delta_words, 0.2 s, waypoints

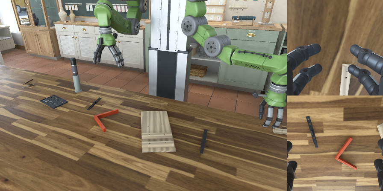R -188 333 1031, 0 100 0, 90 0 -43, 126, tips 18 -74 147, 18 74 147, -18 74 147, -18 -74 147. L 533 516 746, -1 100 0, 21 1 98, 44, tips 18 30 146, 18 -30 146, -18 -29 147, -18 30 147. Base. Camera 589, -1 46 89, 100 1 0

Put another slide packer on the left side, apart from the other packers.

R right 0 L right 33 up 2 cw 1 tipright 1 open 1t500500500i500500500m500500500r500500500 B500500500
